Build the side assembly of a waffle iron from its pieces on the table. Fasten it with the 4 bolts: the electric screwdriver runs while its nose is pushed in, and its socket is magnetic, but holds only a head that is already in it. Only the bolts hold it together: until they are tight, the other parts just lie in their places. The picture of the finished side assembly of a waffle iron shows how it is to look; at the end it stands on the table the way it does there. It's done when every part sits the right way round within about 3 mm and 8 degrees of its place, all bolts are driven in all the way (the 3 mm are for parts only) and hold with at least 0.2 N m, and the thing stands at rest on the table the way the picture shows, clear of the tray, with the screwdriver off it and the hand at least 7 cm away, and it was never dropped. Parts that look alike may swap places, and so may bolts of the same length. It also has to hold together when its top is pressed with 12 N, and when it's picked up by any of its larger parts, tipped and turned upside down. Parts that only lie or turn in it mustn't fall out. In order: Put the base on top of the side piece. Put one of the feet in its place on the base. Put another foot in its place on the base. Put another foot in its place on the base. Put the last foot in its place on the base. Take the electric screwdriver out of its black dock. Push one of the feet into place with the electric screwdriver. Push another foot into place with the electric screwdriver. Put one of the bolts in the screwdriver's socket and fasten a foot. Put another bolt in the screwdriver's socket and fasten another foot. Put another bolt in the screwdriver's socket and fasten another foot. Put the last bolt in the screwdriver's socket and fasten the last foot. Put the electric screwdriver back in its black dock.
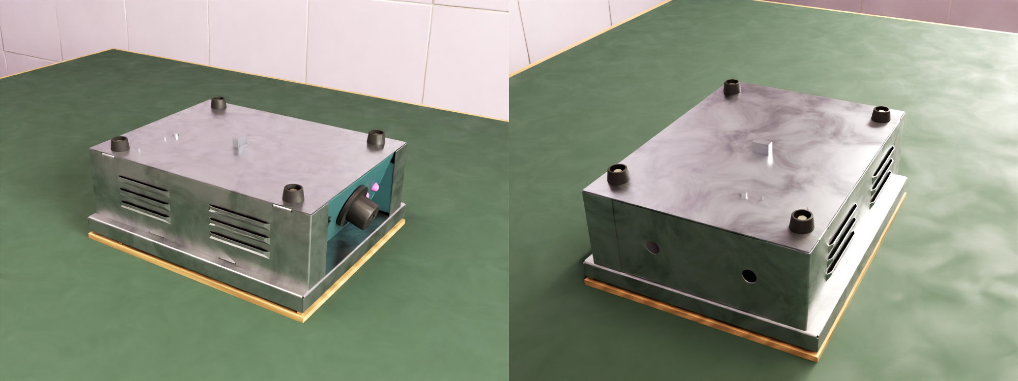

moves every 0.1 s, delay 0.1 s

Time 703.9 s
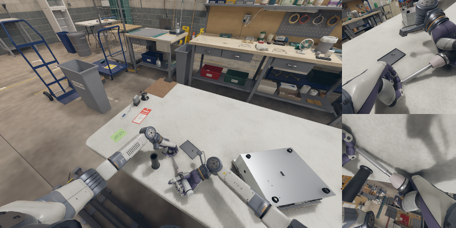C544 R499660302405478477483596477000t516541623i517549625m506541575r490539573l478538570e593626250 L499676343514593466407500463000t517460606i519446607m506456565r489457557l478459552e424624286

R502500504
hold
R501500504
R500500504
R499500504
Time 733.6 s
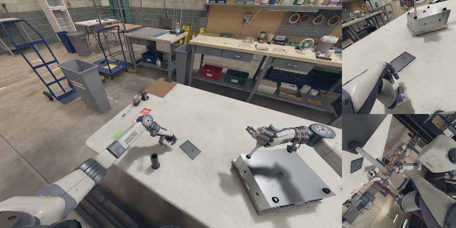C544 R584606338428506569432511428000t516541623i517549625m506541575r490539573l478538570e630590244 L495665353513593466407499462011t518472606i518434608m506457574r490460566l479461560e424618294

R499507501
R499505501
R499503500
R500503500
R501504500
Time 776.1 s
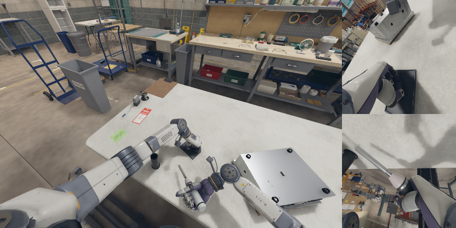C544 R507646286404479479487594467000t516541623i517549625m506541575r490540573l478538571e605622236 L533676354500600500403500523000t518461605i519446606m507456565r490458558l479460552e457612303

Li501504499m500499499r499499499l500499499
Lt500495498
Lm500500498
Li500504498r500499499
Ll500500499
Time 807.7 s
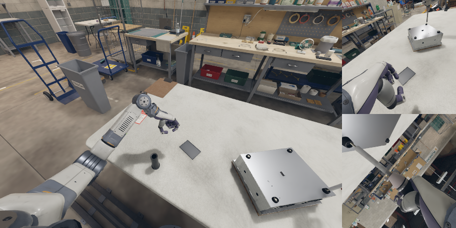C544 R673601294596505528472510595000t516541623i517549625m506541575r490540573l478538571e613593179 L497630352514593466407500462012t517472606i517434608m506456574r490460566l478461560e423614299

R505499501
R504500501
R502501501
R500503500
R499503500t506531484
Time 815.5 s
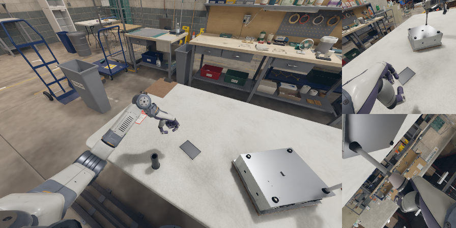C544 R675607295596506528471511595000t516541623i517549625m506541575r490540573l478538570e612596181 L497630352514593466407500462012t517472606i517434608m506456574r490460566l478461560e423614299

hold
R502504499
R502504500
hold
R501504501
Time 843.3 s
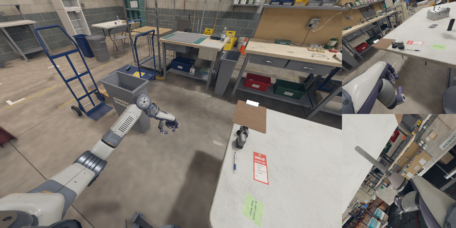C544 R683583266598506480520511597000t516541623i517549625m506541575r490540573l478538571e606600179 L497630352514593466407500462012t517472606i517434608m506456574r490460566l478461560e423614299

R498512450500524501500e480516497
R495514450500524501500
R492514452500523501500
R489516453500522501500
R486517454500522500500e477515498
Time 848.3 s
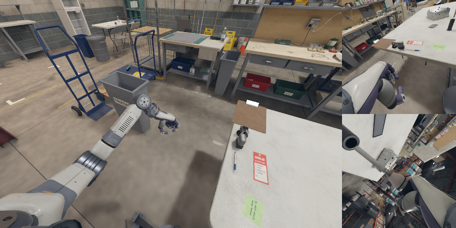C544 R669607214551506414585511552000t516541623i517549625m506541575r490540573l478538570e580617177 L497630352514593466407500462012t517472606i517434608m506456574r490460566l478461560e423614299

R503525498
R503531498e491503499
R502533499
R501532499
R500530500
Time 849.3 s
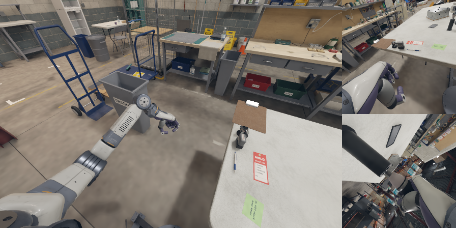C544 R670630213551506414585511552000t516541623i517549625m506541575r490540573l478538570e573620179 L497630352514593466407500462012t517472606i517434608m506456574r490460566l478461560e423614299

hold
hold
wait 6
R500502500
R500504500
R499505500
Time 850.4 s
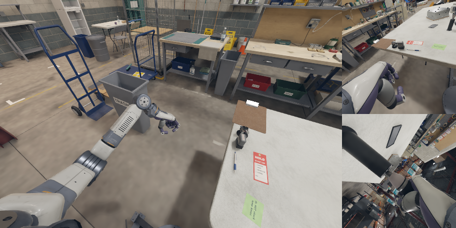C544 R670631213552506415585511552000t516541623i517549625m506541575r490540573l478538570e573620179 L497630352514593466407500462012t517472606i517434608m506456574r490460566l478461560e423614299

R499505500
R499505500
R500505500
R500505500
R500506501e501499499
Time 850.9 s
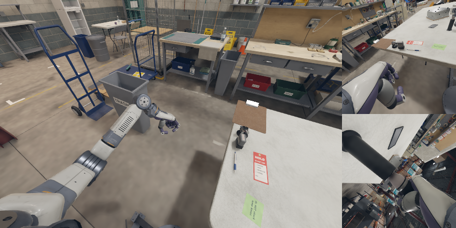C544 R670633213551506414585511552000t516541623i517549625m506541575r490540573l478538570e572621180 L497630352514593466407500462012t517472606i517434608m506456574r490460566l478461560e423614299

R500499500
R500499500
hold
hold
hold
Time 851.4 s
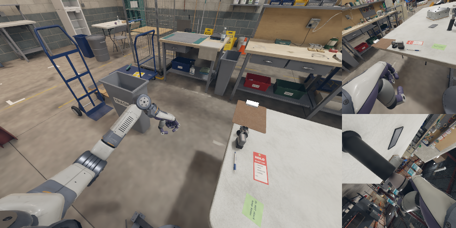C544 R670633213552507415585511552000t516541623i517549625m506541575r490540573l478538570e573620179 L497630352514593466407500462012t517472606i517434608m506456574r490460566l478461560e423614299

hold
hold
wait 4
R500500500500500500500i506471484m500499496r500501494l500502492
Rt505523489i504478489m500500497l501501490
Rt503509498i501498500m500498510r500499501l501500495
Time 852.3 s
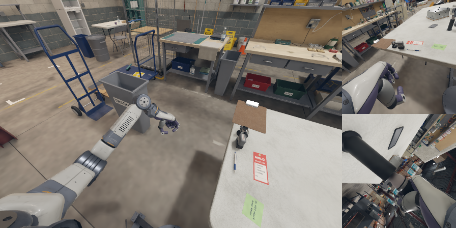C544 R670633213552506415585511552000t516541623i517550625m506541575r490540573l478538571e573620179 L497630352514593466407500462012t517472606i517434608m506456574r490460566l478461560e423614299

Rt501481504i500528504m498519538r499503522l502500509
Rt498457503i503551501m497551549r495535547l499517531
Rt497452500i501548498m498562536r497564544l494549536
Rt499467497i504528496m500547513r499561523l493560521
Rt500480495i502512496l494545501
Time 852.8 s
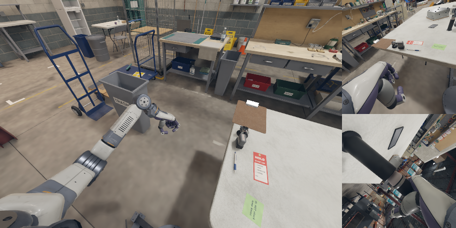C544 R670633213552506415585511552088t515495625i519599626m504599626r487595624l473582610e573620179 L497630352514593466407500462012t517472606i517434608m506456574r490460566l478461560e423614299

Rt501492498i502506498m500508499r501512498l500519494
Rl500509495
hold
hold
hold
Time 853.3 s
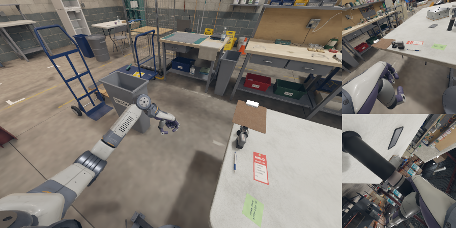C544 R670633213551506414585511552096t515487623i521605624m504606625r488607622l472604602e573620179 L497630352514593466407500462012t517472606i517434608m506456574r490460566l478461560e423614299

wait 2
R498499502
R494499510
R488499520
R482499529
R478497535
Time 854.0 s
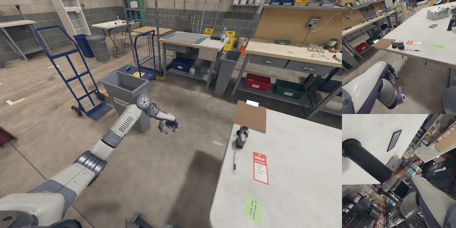C544 R666633220552506415585511552096t515487623i521605624m504606625r488607622l472604602e572623183 L497630352514593466407500462012t517472606i517434608m506456574r490460566l478461560e423614299

R478494538
R479492537
R481491532
R483491527
R487492521
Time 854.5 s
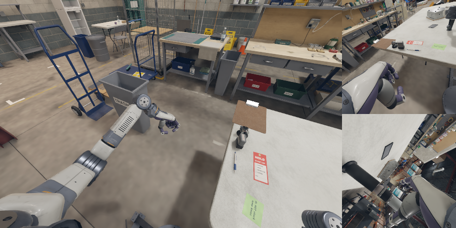C544 R656629236552506415585511552096t515487623i521605624m504606625r488607622l472604602e571629194 L497630352514593466407500462012t517472606i517434608m506456574r490460566l478461560e423614299

R492496514
R496498507
R499500502
R500500500
hold
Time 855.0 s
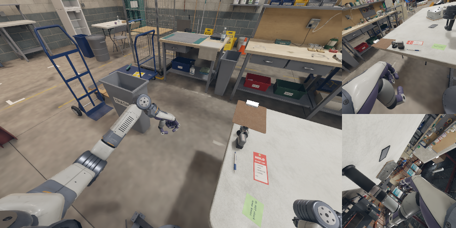C544 R654628240552506415585511552096t515487623i521605624m504606625r488607622l472604602e571630197 L497630352514593466407500462012t517472606i517434608m506456574r490460566l478461560e423614299

hold
hold
hold
hold
hold
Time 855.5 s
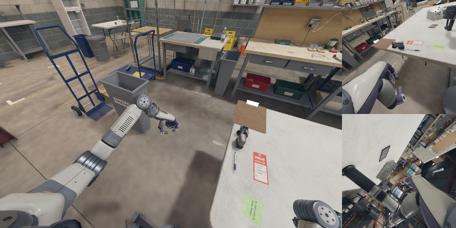C544 R654628240552506415585511552096t515487623i521605624m504606625r488607622l472604602e571630197 L497630352514593466407500462012t517472606i517434608m506456574r490460566l478461560e423614299

hold
hold
hold
hold
hold
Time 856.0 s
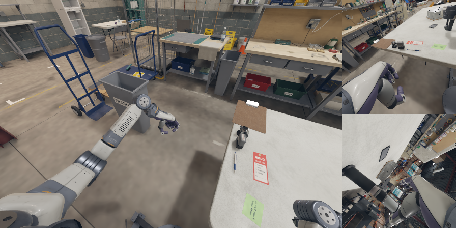C544 R654628240552506415585511552096t515487623i521605624m504606625r488607622l472604602e571630197 L497630352514593466407500462012t517472606i517434608m506456574r490460566l478461560e423614299

done
